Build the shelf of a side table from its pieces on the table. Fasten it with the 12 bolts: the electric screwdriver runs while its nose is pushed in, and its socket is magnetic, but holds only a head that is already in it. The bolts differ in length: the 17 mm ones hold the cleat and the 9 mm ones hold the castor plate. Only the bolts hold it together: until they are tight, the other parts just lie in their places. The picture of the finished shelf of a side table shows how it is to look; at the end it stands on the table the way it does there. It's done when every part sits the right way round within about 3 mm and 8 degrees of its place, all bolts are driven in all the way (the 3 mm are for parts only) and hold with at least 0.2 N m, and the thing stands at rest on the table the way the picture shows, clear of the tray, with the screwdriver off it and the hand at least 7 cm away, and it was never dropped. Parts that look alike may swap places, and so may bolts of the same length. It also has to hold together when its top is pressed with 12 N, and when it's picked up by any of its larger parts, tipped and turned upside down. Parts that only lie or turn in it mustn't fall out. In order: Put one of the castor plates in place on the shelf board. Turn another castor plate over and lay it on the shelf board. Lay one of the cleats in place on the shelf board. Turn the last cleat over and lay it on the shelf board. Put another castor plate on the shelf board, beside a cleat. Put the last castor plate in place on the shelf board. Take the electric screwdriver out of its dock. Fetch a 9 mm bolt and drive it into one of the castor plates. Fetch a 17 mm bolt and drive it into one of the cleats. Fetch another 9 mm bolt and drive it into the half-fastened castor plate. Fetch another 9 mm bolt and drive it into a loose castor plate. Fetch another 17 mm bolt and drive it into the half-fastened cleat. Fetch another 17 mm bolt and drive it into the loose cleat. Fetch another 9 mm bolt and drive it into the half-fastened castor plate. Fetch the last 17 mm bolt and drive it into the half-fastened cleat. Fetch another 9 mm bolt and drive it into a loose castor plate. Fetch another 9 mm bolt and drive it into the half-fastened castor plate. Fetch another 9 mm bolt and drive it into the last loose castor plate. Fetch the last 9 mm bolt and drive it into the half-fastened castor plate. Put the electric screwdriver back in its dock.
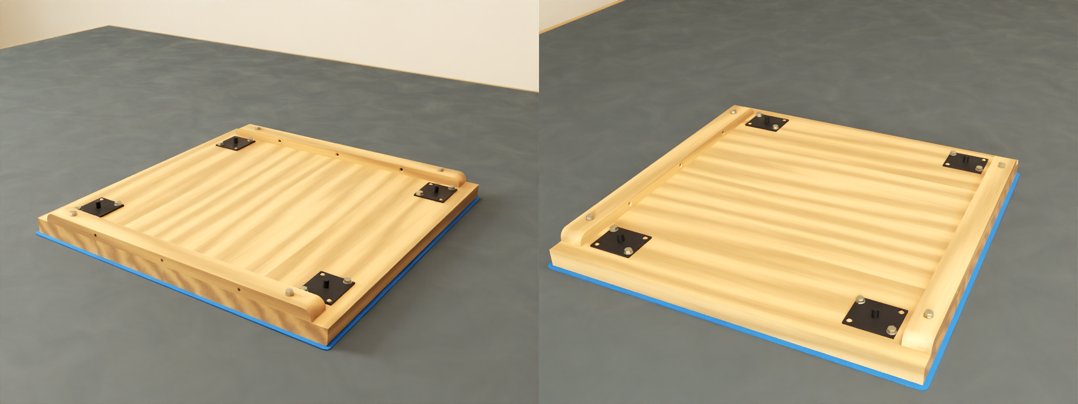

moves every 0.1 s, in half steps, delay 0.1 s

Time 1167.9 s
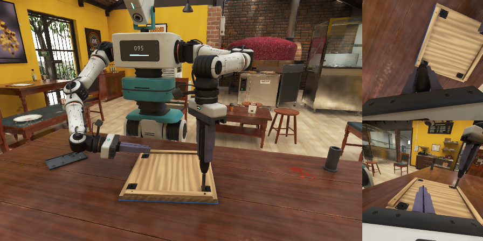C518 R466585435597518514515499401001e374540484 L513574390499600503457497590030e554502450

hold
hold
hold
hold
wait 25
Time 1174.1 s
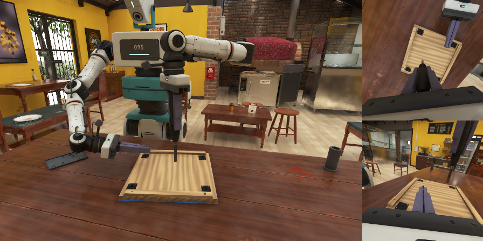C518 R467585435597518514515500401001e375539484 L489556414499600502457497590030e553496449

L434468563
L434468563
L441478555
L449490546
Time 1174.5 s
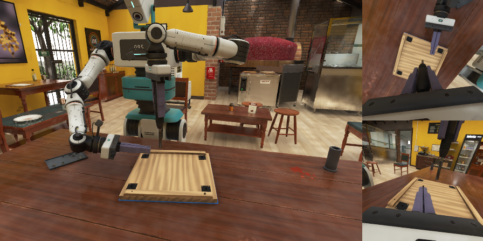C518 R467586435597518514515500401001e375539484 L474550428499600502457497590030e545494445

L461500533
L475506521e484496493
L488510510
L495512505
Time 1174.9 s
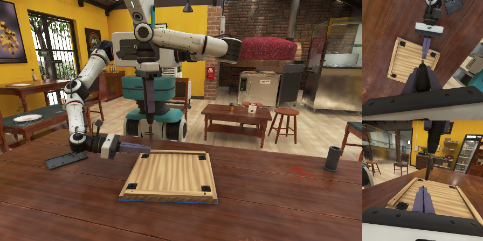C518 R467586435597518514515500401001e375539484 L465550435499600503457497590030e539494442

L498510500
hold
L500498500
hold
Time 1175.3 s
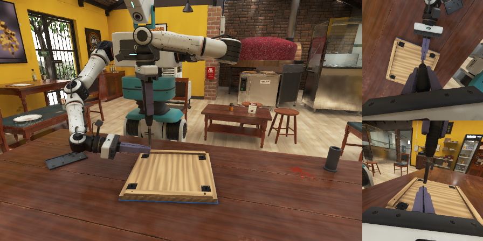C518 R467586435597518514515500401001e375539484 L465552436498600503457497590030e538494442

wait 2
R500498500e488504500 L500496500
Re480510500
Re478514500
Re480516500
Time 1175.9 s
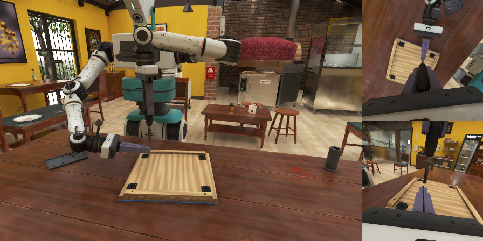C518 R467585435597518514515500401001e373540484 L465552436498600503457497590030e538496442

Re480516500
R500500500e482516499 L500498500
hold
hold
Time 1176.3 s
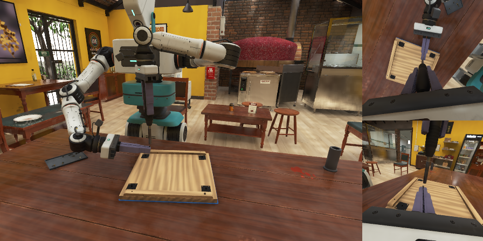C518 R467586435597518514515500401001e368544484 L465552436498600503457497590030e538499442

R500500500
hold
hold
L500500500
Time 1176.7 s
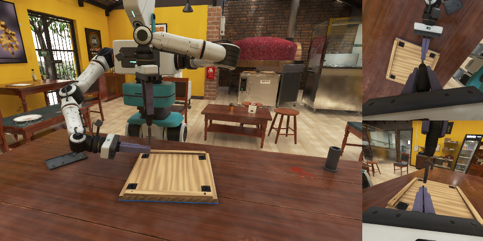C518 R466586435597518514515500401001e368544484 L465551436498600503457497590030e538499442

hold
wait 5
L500506502
L499516504
L498518502
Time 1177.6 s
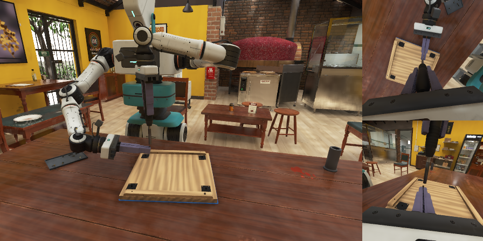C518 R466586435597518514515500401001e368544484 L465552436498600503457497590030e538499442

L498510500
L500504500
hold
hold
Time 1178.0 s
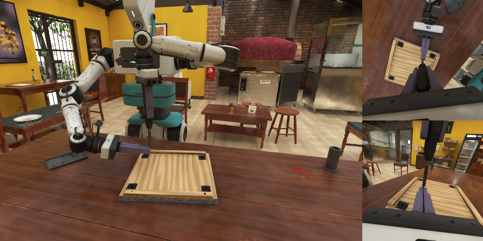C518 R466586435597519514515500401001e368544484 L464555436498600503457497590030e538501442

hold
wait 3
L498500498
L497498496
R500496500 L499500496
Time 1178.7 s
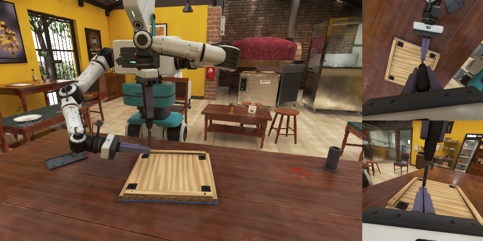C518 R466586435597519514515500401001e368544484 L464555436499600503457497590030e538501442

L504500499
L505500503
L503500506
L499500506
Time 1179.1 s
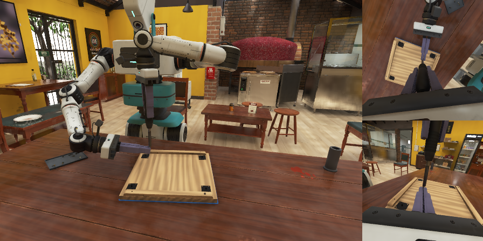C518 R467586435597518514515500401001e368544484 L465554436498600503457497590030e538501442

L497500505
L494500503
L496500499
L497500496
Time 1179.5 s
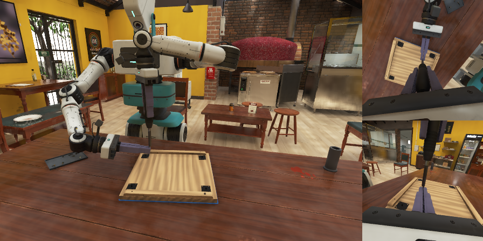C518 R466586435597518514515500401001e368544484 L464554437499600503457497590030e538500441

L501500496
L504500497
L506500499
L504500501
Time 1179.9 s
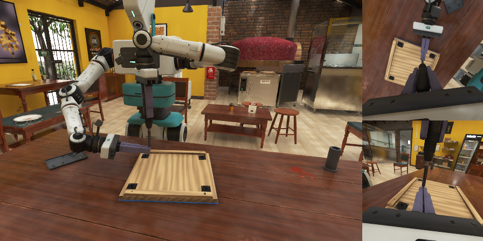C518 R466586435597518514514500401001e368544484 L464554436498600503457496590030e538501442

L503502504
L500502502
hold
L500500500
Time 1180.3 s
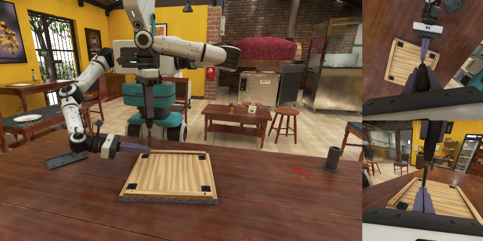C518 R467586435597518514515500401001e368544484 L465555437498600503457496590030e539501442

hold
hold
L500500500
hold
L500500500500496500500
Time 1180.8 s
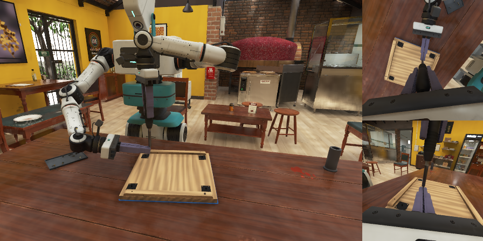C518 R467586435597518514515500401001e368544484 L464555436498600503457496590030e538501442

L500500500500470500500
L498500500500440500500
L498500502500426500500
L498498500500424500500
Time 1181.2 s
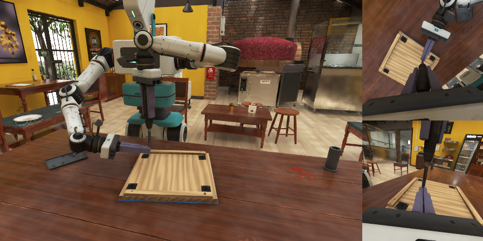C518 R466586435597518514515500401001e368544484 L464555436497600502431496573030e538501442

L498498500500424500500
L498498500500424500500
L498498500500424500500e504492501
Re496506501 L500498500500428500500
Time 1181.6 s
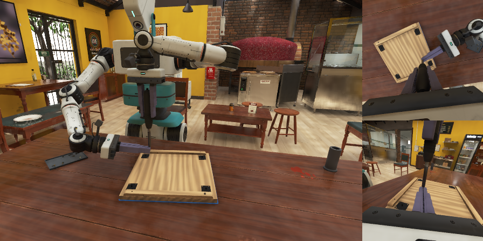C518 R466585435597518514515500401001e368544484 L463555435496600500403496522030e538500442

L500500500500468500500e504496501
L500500498500512502500
L500498500500532500500
L500500502500536500500
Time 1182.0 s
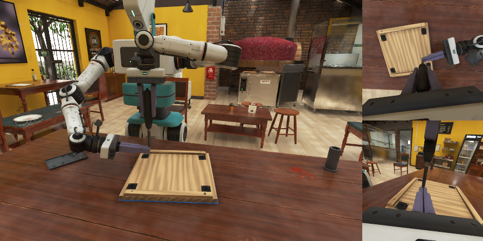C518 R466586435597518514515499401001e368544484 L463555434496600500400496508030e539499442

L498500500500536500500
L500500500500536500500
L500500502500536500500
L500500502500534500500
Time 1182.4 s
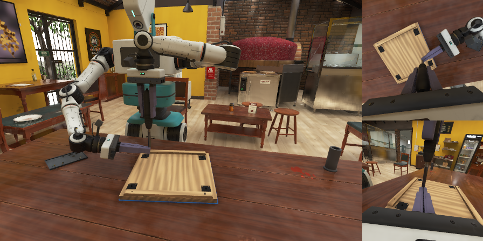C518 R466586435597518514515500401001e368544484 L463555435496600501407496535030e538500442

hold
L500500502500498500500
L500500502500490502500
L500500500502490502500
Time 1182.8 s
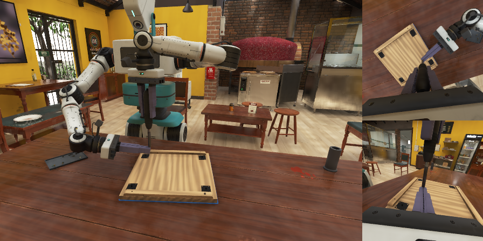C518 R466586435597518514515500401001e368544484 L463555435497600501410497544030e538500442

L498500500502492500500
hold
hold
hold
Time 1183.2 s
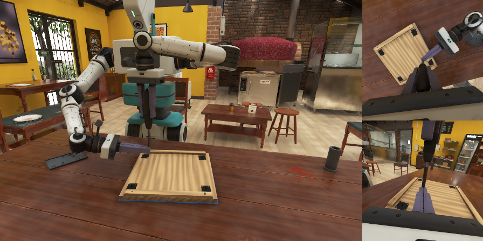C518 R466586435597518514515500401001e368544484 L463555435497600501408497540030e538500442

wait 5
R500500500500500500514
R500500500500500500508
hold
hold
hold
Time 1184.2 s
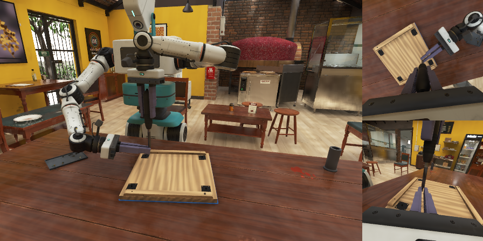C518 R466586435597518515515499401007e368544484 L463555435497600501408496540030e538500442

hold
L500496500
R492500499 L504494497500502500500
R484500499502502502500 L506492491500504500500
R470502501507502505500 L504490477500510500500
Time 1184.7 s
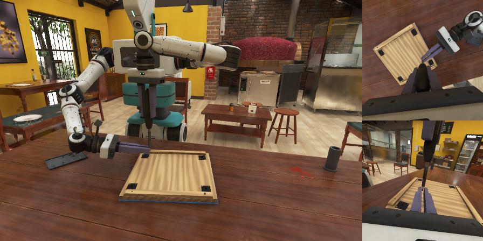C518 R465586435597518514515500401007e368544484 L463555435497600501409496541030e538500442

R458502505514502512503 L501492459500518500500
R445504510526504520500 L493498440498528500500
R434508516537508526500 L487502425498536500500
R431508521545512535500 L486508413498540500500
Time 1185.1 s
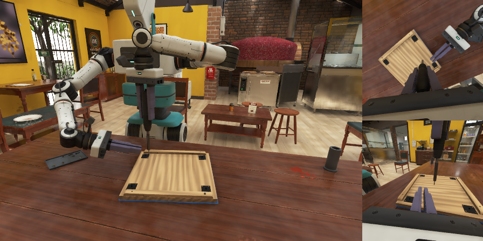C518 R455586436595527515510516402007e360540485 L463554425497600502417496556030e537500441

R429508525550514540500 L487512405498542500500
R430506527552518541500e455426498 L485512403498542500500
R432508527550520542500 L481510406498540500500
R430508527548524542500 L484514420498536500500
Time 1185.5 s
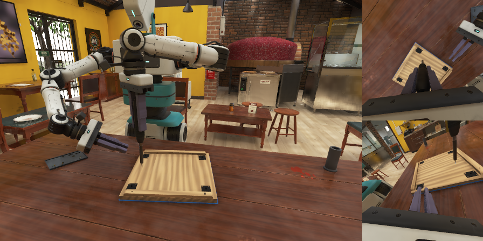C518 R441589440585549517488552415010e348526486 L460557405498600504439496579030e527500438

R428508529546526542500 L488518435496530501500
R426508528542530543500e480424502 L493520452496522501500
R425508526541532546500 L498520466498512500500
R428508527539536546500 L499516482498506500500
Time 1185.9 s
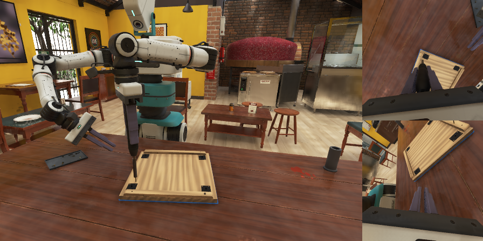C518 R425592444570569520451566443010e342510487 L459561392498600504456496590030e517501437

R428508527536538544500e488450510 L499510492
R426504530532540545500e481468520 L500504498
R426504530531542545500e480474522
R426504528526544544500e482478522
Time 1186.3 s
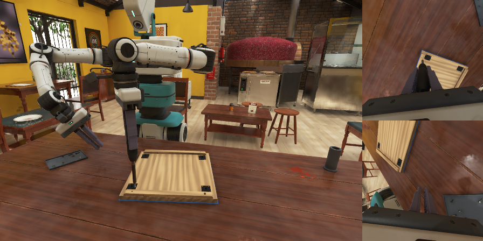C518 R407596450550584522418554480010e338498490 L459564390498600503457497590030e515502437

R425504526522546545500e482482522
R425502526518548545500e480492524
R427500521516548544500e482496524
R433508522513542540500e485508519
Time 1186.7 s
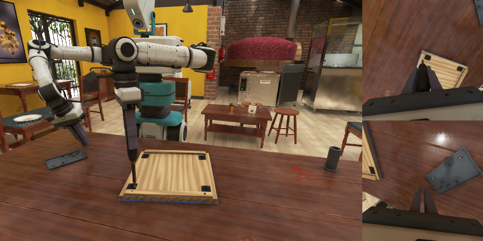C518 R389597455527594522405523519010e333494495 L459564390498600503457497590030e515501437

R447514520508534533500
R466518514504524522500
R481520507502514514500e500514500
R492518503
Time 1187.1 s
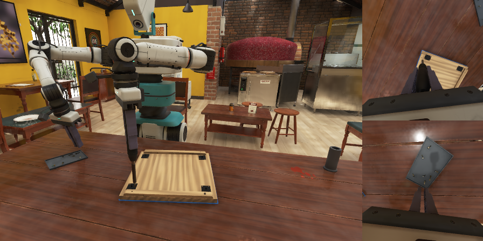C518 R378600458512597522409501542010e331495498 L459564390498600503457497590030e515502437

R498512502502502502500e498520500
R500504500
R500504500
hold
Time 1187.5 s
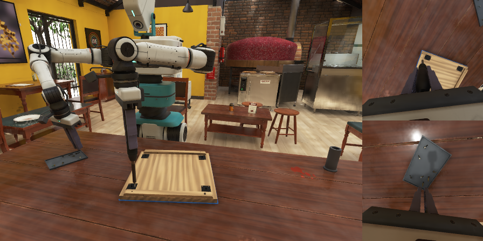C518 R377603459510597523410499544010e331499498 L459564390498600503457497590030e515502437

L500498500
hold
hold
hold
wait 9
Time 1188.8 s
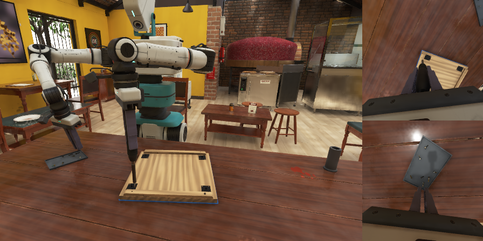C518 R377603459510597523410499544010e331499498 L459564390498600503457497590030e515502437

hold
hold
hold
hold
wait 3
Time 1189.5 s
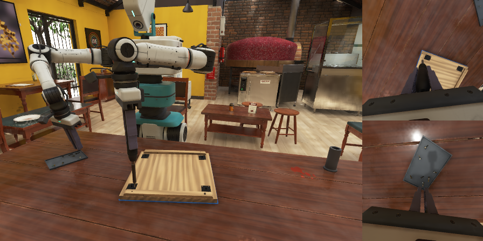C518 R377603459510597523410499544010e331499498 L459564390498600503457497590030e515502437

hold
hold
hold
hold
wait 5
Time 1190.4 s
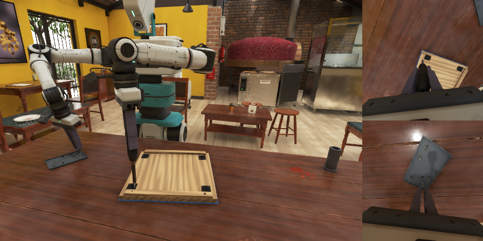C518 R377603459510597523410499544010e331499498 L459564390498600503457497590030e515502437

hold
hold
hold
hold
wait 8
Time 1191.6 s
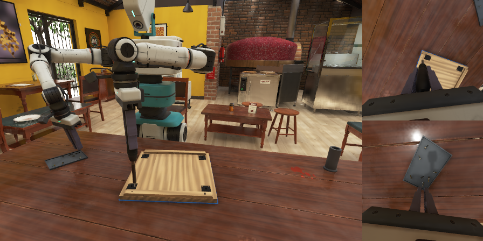C518 R377603459510597523410499544010e331499498 L459564390498600503457497590030e515502437

hold
R499506496 L497500496
R497510494 L493504493
R497514492 L490506492
R496516491 L490506492
R499514494 L491506494
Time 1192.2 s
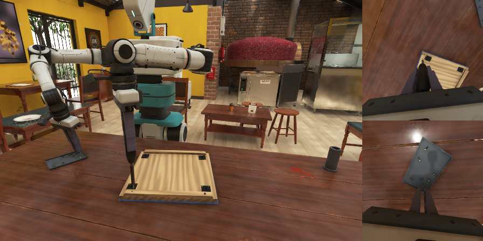C518 R377605458510597523410499544010e332500497 L457565389498600503457497590030e513502437

R500512500 L495506497
R500508502 L500504498
R500504502498500500497 L502504500
L500504502
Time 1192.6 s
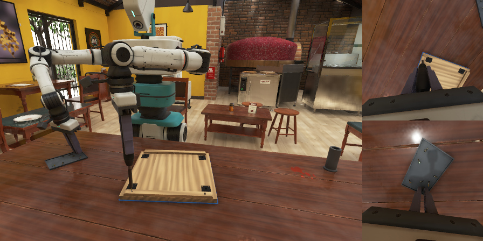C518 R376607457510597523410499544010e332502496 L456567388498600503457497590030e511503437

L500504502
L502506500
hold
R500500498500500500497
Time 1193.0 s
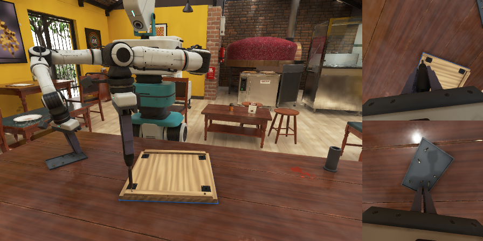C518 R376608457510597523410499544006e332501496 L456567388498600502457497590030e511503437

hold
hold
hold
hold
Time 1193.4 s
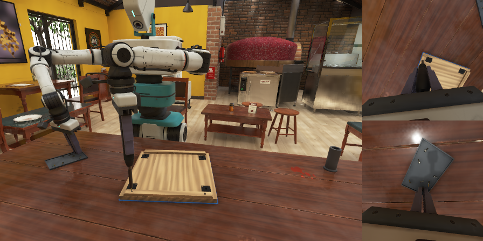C518 R376608457510597522410500544006e332501496 L456567388498600503457497590030e511503437

hold
hold
hold
hold
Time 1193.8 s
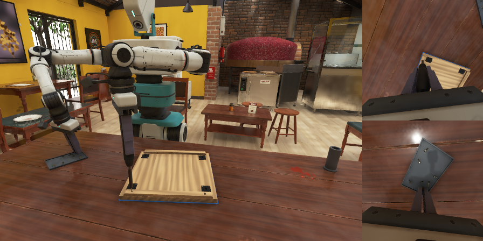C518 R376608457510597522410500544006e332502496 L456567388498600503457497590030e511503437

hold
hold
hold
R500498498 L502502500
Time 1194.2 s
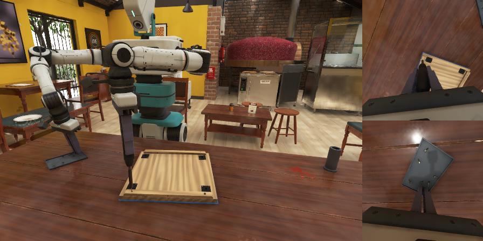C518 R376608457510597522410500544006e332502496 L456567388498600503457497590030e511503437

R499498494 L504500499
R498498488 L506502499
R498500488 L506502501
R496500491500500500504 L505500505
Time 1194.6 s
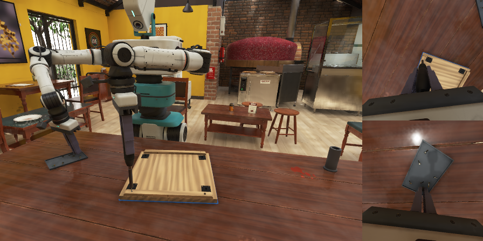C518 R376607456510597522410500543006e333502496 L457567388498600503457497590030e512503437

R497500494 L501502506
R500500498 L495502505
L492498499
L493496497
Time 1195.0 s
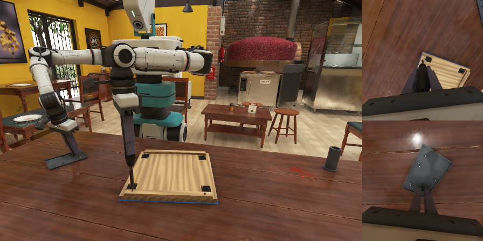C518 R376607454510597523410500543010e333502495 L457567389498600503457497590030e512504437

L497496496
L501498496
L504498497
L504498499
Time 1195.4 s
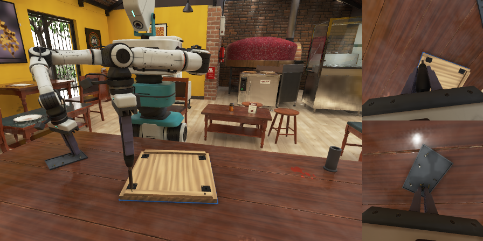C518 R376607454510597523410499543010e333502495 L456567388499600503457497590030e511503437

R500492502 L505498503
R500484502496500501503 L503498506
R503480508489502506500 L500498502
R504484513481502509500 L498498498
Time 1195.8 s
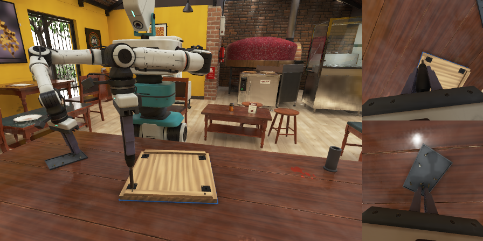C518 R376605454510597521410500543010e332501496 L457567388498600503457497590030e513504437

R507490515479500510500
R508494513483500509495 L498498500
R505496507489500506500
hold
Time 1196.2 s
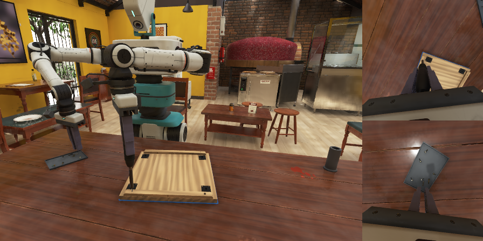C518 R377602457503600507410499544013e329496501 L457567388498600503457497590030e512504437

R500500500 L500498500
hold
hold
hold
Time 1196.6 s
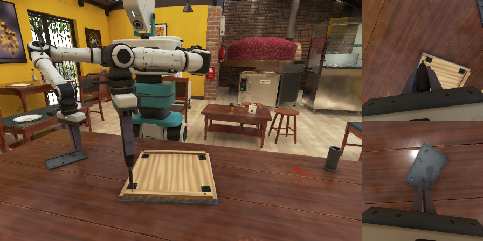C518 R377602457502600505410499544006e329496501 L456567388498600503457497590030e512504437

L500498500
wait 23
R500502500 L500500500
R498506498 L500506500
R495512495 L502510498
R494516491500498500500 L502510498
